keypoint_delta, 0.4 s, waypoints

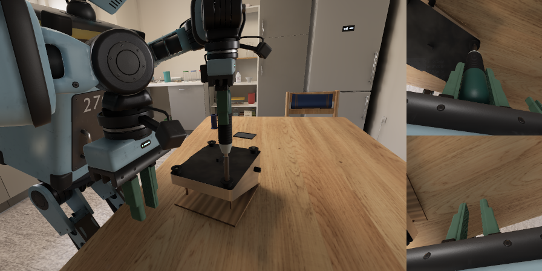R -105 203 261, 0 100 0, -44 0 -90, 20. L 40 118 445, 0 100 0, -19 0 -98, 33. Base. Camera 419, -2 34 94, 100 7 0

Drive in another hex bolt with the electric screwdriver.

R500500500 L500503501502500510498500490 B500500500
